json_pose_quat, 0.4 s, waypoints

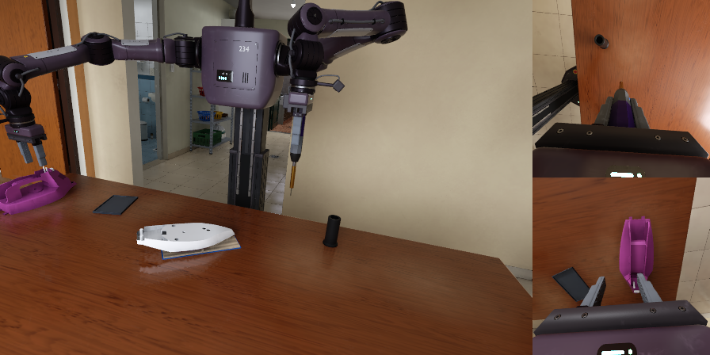R 470 -557 164, -13 3 -99, -8 -100 -2, 56. L 409 291 340, 0 0 -100, 100 -1 0, 29. Base. Camera 1190 405 493, -92 -22 -32, -26 96 8
{"right": {"position": [0.470, -0.557, 0.164], "rotation": [0.012, -0.997, 0.039, 0.065], "gripper": 0.056}, "left": {"position": [0.409, 0.291, 0.340], "rotation": [0.000, 0.712, 0.702, 0.003], "gripper": 0.029}, "base": [0.000, 0.000, 0.000]}

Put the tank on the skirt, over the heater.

{"right": {"position": [0.475, -0.591, 0.151], "rotation": [-0.036, -0.993, 0.064, 0.094]}, "left": {"gripper": 0.000}}
